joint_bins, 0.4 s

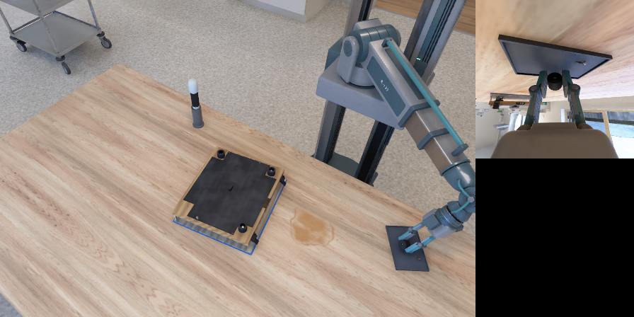R joints -54 79 73 74 -36 -83 99, 502 395 29, 44 -38 -82, 64 77 -1, 26. Torso joints 605. Base. Camera 1216 299 1032, -52 -40 -76, -59 80 -2

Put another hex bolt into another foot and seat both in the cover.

154 141 127 127 199 127 89 0 128 128 128 128
